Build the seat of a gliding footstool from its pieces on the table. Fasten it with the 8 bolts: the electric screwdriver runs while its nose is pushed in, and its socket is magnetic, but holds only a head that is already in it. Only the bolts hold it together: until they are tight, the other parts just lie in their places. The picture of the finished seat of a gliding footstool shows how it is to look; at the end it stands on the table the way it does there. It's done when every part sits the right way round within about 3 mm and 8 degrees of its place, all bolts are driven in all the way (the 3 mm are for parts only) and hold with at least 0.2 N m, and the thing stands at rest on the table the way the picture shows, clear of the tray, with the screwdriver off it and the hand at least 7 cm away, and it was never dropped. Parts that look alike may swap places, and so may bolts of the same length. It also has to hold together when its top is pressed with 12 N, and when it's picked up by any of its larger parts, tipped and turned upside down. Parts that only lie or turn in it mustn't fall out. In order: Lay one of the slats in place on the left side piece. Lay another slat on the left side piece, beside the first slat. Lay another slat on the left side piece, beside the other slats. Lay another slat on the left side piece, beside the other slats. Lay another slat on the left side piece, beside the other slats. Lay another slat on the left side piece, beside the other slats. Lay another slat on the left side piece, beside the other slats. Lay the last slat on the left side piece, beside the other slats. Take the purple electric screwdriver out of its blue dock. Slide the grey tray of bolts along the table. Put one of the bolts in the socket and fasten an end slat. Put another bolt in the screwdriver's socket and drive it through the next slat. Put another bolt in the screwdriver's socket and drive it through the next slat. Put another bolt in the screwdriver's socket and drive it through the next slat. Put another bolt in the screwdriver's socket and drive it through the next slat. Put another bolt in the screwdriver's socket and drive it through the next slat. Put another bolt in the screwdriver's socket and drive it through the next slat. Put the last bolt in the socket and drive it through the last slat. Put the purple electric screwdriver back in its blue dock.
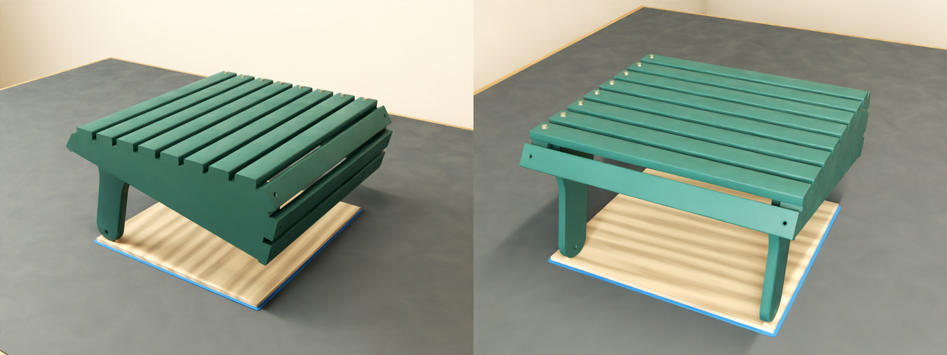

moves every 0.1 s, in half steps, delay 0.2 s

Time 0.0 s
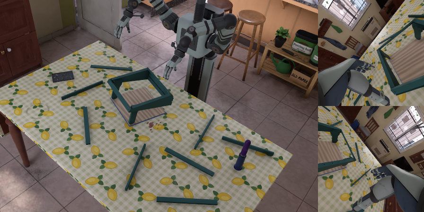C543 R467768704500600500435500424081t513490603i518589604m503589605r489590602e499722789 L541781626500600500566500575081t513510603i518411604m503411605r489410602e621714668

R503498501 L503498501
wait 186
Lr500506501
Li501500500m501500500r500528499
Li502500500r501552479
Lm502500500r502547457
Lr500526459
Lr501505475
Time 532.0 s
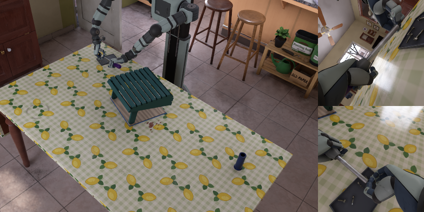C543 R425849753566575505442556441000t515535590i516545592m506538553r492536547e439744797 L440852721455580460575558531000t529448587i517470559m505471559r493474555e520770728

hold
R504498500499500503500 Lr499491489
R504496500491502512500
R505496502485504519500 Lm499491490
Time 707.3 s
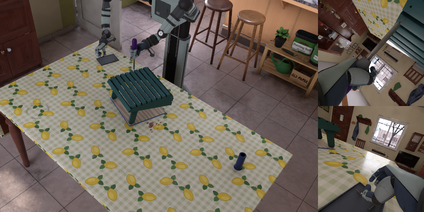C543 R422849751522580444433470432003t515528590i515551592m506536562r492534555e427760825 L484778657481509402598493480000t530447587i517470559m505471558r492474554e561712712

hold
hold
hold
hold
hold
hold
Lr499491489
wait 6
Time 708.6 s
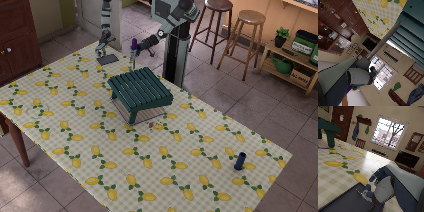C543 R422849751522580444433470432003t515528590i515551592m506536562r492534555e427760825 L484778657481509402598493480000t530447587i517470559m504471558r493474554e561712712

hold
hold
Lm500491491
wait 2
L500498500
L496498500
L493498499
L493498499r499491489
L492500498i500492489
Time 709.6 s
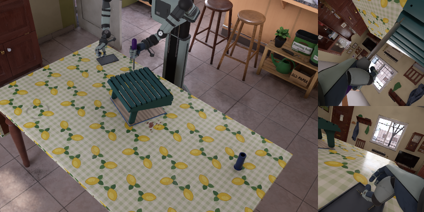C543 R422849751522580444433470432003t515528590i515551592m506536562r492534555e427760825 L484778657481509402598493480000t530447587i517470559m505471558r493474554e561713712

L492500498
L496500500
L498500501i501492489
hold
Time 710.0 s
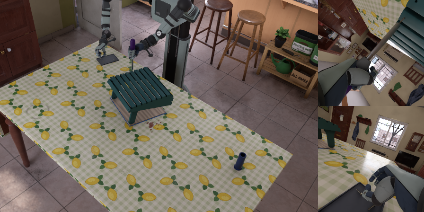C543 R422849751522580444433470432003t515528590i515551592m506536562r492534555e427760825 L481778656481509402598493480000t529447587i516470559m505471558r492474554e559714712

L501500502m501491492
L503500501
L502500499
Lm500491492
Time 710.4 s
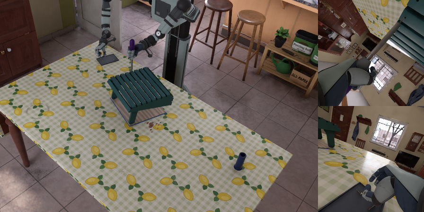C543 R422849751522580444433470432003t515528590i515551592m506536562r492534555e427760825 L481778656481509402598493480000t529447587i516470559m505471558r492474554e559714711

L500500500
hold
hold
L501502502
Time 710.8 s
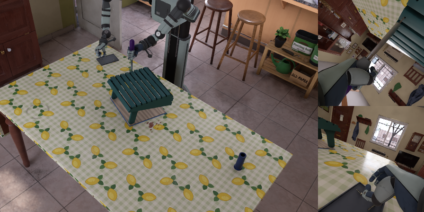C543 R422849751522580444433470432003t515528590i515551592m506536562r492534555e427760825 L480779656481509402598493480000t529447587i516470559m505471558r492474554e558714711

L500502500i502492489m499491492
hold
L503498501
hold
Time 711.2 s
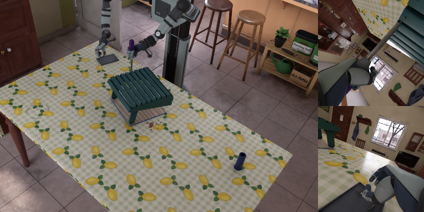C543 R422849751522580444433470432003t515528590i515551592m506536562r492534555e427760825 L480779656481509402598493480000t529447587i516470559m505471558r492473554e558714711

hold
hold
Li501492489
hold
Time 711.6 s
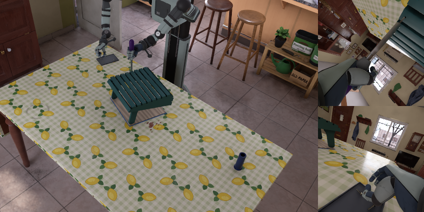C543 R422849751522580444433470432003t515528590i515551592m506536562r492534555e427760825 L480779656481510402598493480000t530447587i517470559m504471558r492473554e558714711

hold
hold
hold
Lm501491491
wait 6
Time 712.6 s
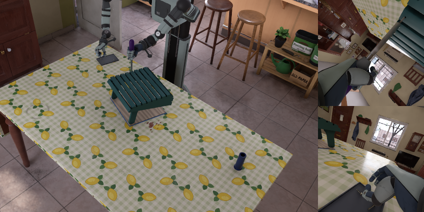C543 R422849751522580444433470432003t515528590i515551592m506536562r492534555e427760825 L480779656481509402598493480000t530447587i517470559m505471558r492473554e558714711

Lm499491492
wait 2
L505498502
L506498503
L508498502
hold
L505498502
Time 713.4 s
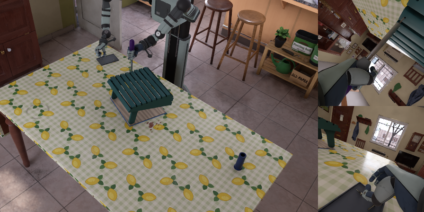C543 R422849751522580444433470432003t515528590i515551592m506536562r492534555e427760825 L480779656481509402598493480000t530447587i517470559m504471558r492473554e559714711

L504498503
L502498504
L499498503
L500498500
